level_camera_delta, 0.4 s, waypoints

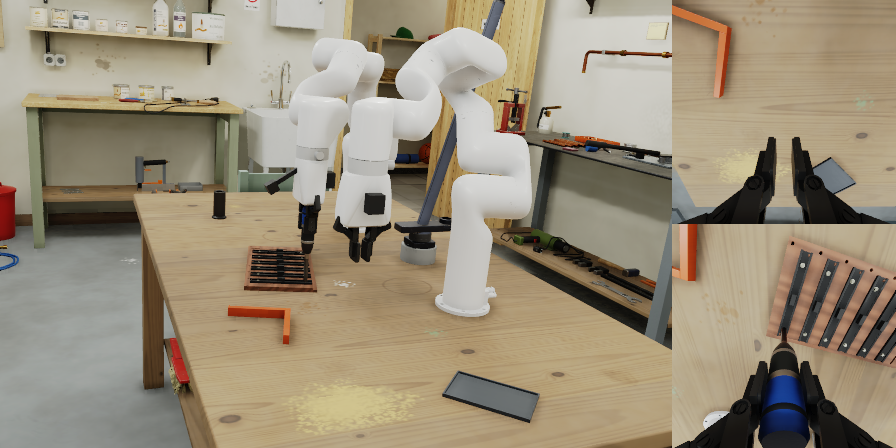R -38 393 1431, -1 100 -1, -36 1 93, 31. L 75 367 1168, 0 100 0, 93 0 36, 15. Camera 560, 2 27 96, 100 -7 0

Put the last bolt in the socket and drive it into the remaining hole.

R501512503501500500469 L500500500
